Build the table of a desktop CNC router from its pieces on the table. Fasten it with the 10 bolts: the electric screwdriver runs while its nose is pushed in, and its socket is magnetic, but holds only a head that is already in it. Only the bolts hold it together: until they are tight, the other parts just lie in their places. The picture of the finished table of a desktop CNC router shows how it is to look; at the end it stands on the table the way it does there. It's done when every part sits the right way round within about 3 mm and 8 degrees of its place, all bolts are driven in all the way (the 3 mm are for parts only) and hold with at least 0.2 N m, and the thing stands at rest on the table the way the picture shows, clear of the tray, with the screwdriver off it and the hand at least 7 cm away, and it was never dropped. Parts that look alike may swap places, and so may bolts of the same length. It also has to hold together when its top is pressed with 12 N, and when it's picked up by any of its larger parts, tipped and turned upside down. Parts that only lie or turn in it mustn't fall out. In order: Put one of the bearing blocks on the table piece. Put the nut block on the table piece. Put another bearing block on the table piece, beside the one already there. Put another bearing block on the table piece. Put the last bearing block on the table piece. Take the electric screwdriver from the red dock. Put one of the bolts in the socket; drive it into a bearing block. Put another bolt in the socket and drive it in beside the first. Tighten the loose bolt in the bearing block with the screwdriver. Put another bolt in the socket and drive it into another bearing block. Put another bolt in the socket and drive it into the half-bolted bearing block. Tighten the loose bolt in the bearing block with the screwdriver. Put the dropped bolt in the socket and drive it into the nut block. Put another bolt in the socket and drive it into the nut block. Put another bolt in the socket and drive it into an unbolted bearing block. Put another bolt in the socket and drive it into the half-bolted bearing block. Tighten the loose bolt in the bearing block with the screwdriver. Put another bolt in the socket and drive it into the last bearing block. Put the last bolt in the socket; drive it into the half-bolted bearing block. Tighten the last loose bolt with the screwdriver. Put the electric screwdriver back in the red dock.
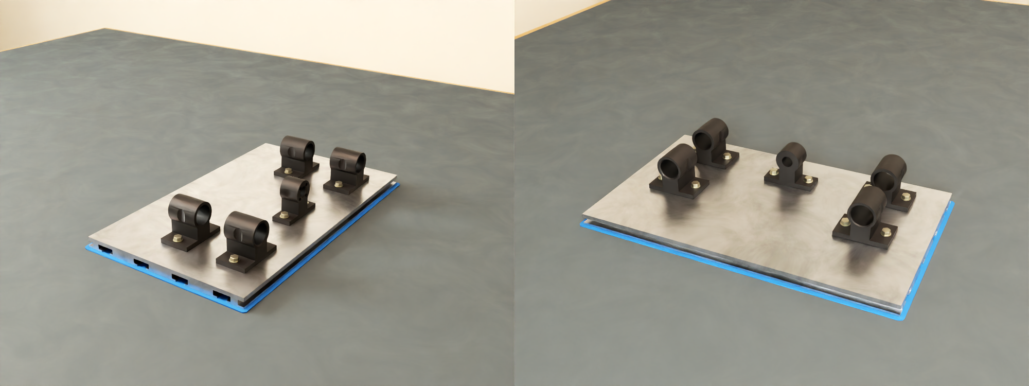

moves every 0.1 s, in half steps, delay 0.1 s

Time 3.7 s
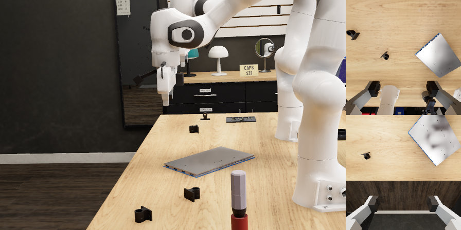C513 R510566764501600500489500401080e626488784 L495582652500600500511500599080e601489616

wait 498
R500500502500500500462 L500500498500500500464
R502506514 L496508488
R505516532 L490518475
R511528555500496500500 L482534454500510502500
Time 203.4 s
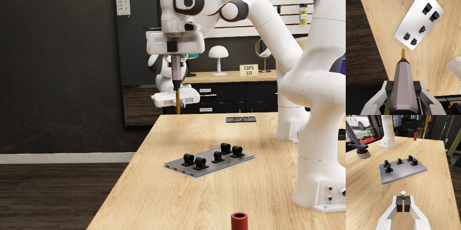C513 R505612776525525406403501474003e567511795 L503559696500600500597500475033e601491628

R489494400494524501500 L518488607502514500500e359516443
R495496410500512502500 L512488608504514499500
R500500427 L510496610502512500500
R503500447 L506502608500510500500
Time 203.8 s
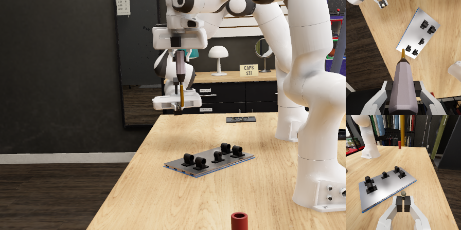C513 R502610753507518402400501493003e571506789 L507557721500600501593500464033e568497621

R502500463 L501502605500510500500
R501500482 L491504593
L484506576502504500500
L481506554
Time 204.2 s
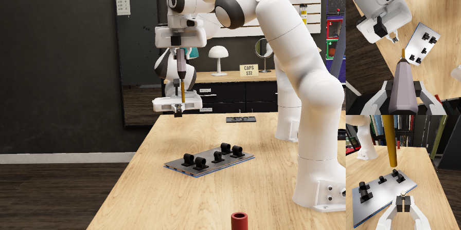C513 R503610747507518402400500493003e572506787 L507558742501600500591499460033e555509635

R500500500 L481504534
L487500516500500502500
hold
hold
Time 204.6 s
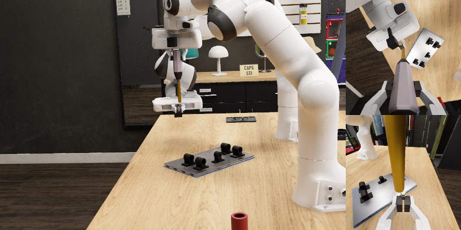C513 R503610747507518402400500493003e572506787 L503560748500600500591500459033e553513640

hold
hold
hold
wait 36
Le506494501
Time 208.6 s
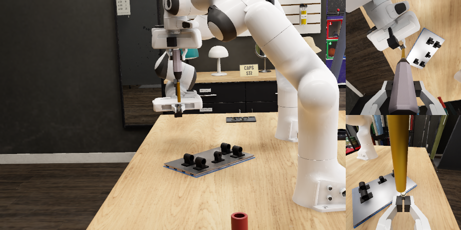C513 R503610747507518402400500493003e572506787 L503559748500600500591500459033e553513639

Le519488507
Le530482511
Le533482513
L500496500e531484513
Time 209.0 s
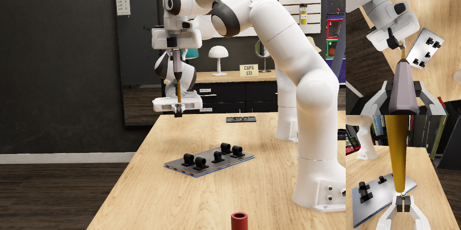C513 R503610747507518402400500493003e572506787 L503560748500600500591500459033e558510642

Le531486513
Le529488515
Le529490513
Le527492514
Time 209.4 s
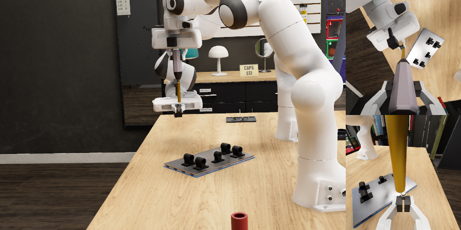C513 R503610747507518402400500493003e572506787 L503559748500600500591500459033e564508645

Le525494514
Le525494514
hold
hold
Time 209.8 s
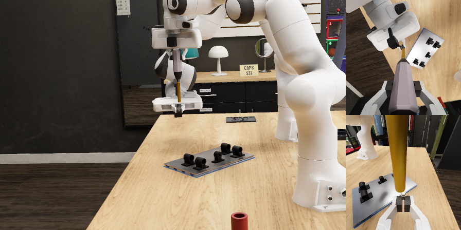C513 R503610747507518402400500493003e572506787 L503559748500600500591500459033e568507647

hold
hold
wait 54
L497502496
L497508494
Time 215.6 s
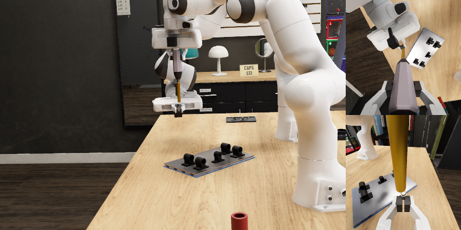C513 R503610747507518402400500493003e572506787 L503560748500600500591500459033e568507647

L497512492
L499510496
L498508498
L500508498
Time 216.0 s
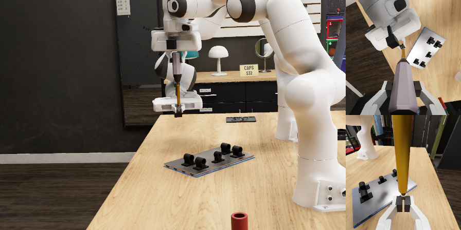C513 R503610747507518402400500493003e572506787 L503562747500600500591500459033e568506646

L500506498
L500502500
L500502502
L500502502500498500500
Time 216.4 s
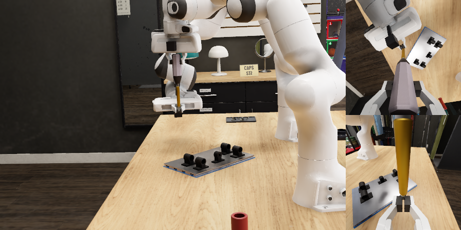C513 R503610747507518402400500493003e572506787 L503564747500600500591500459033e568506646

L500502500500486500500
L500500500500470500500
L500500500500462500500
L500500502500462500500
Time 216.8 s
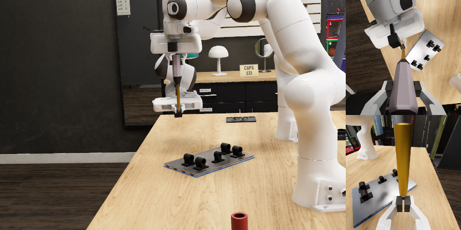C513 R503610747507519402400500493003e572506787 L503564747500600500597500477033e569507647

L500500502500462500500
L498500500500462500500
R500498500 L498498498500462500500
L500498500500462500500
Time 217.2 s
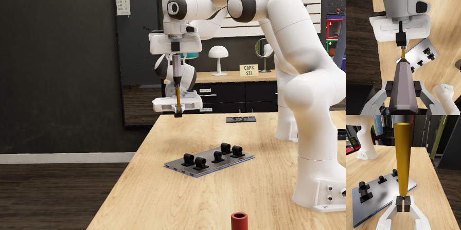C513 R503610747507519402400500493003e572506787 L502564747500600500600500505033e569507647

L500500500500462500500
L500500500500462500500
L500500500500462500500
L502500502500462500500
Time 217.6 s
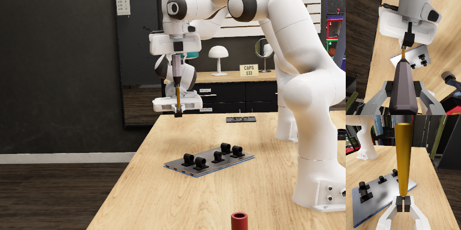C513 R503610747507518402400500493003e572506787 L503564747500600500594500534033e570507648

L500500500500462500500
L500500500500462500500
L500500500500462500500
L500498500500464500500
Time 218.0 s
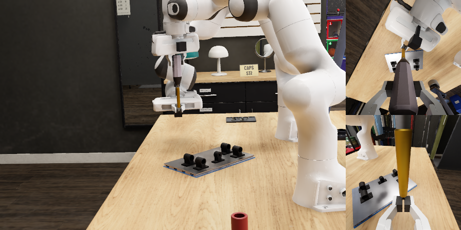C513 R503610747507518402400500493003e572506787 L503564747500600500580500560033e570507648

L500498500500476500500
hold
hold
hold
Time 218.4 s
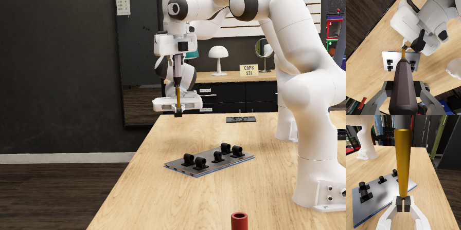C513 R503610747507518402400500493003e572506787 L503564747500600500574500568033e570507648

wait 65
R500502500500500500519
hold
hold
hold
hold
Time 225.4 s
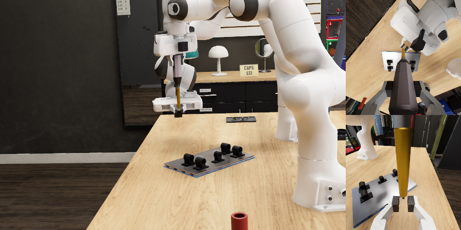C513 R503610747507518402400500493021e572506787 L503564747500600500574500568033e570507648

hold
R499498504 L499498496
R499496520 L501498482
R497494545500502500486 L508500462500502500500
R500492575 L530510446500512500500
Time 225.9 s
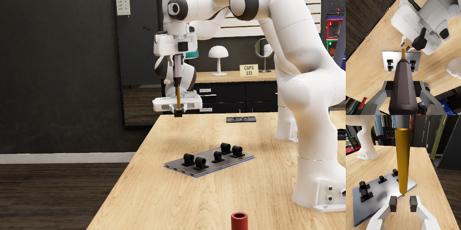C513 R503610748507518402400500493022e572506788 L503564746500600500574500568033e571506647

R504494595502500500500 L553520440500522500500
R512500606508502501500 L572530445500530500500
R516506607512506500500 L580538454500534500500
R518508608520508501500e519488517 L587542465498538498500
